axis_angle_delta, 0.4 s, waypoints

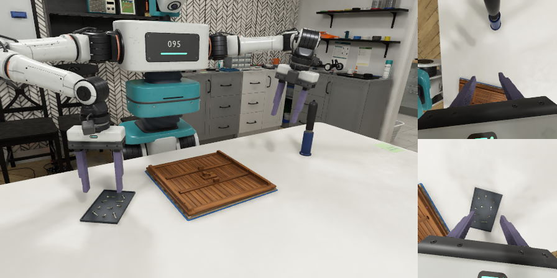R 393 -321 61, 0 0 -100, -47 -88 0, 76. L 416 298 193, -13 -10 -99, 93 34 -16, 67. Base. Camera 1107 -431 457, -80 49 -35, 51 86 3

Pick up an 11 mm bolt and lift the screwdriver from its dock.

right position: -0.9 -1.0 -1.9; rotation: 0.01 0.01 1.00 5.6; gripper: 3.2
left position: -1.6 9.0 -0.5; rotation: 0.86 -0.07 -0.50 31.5
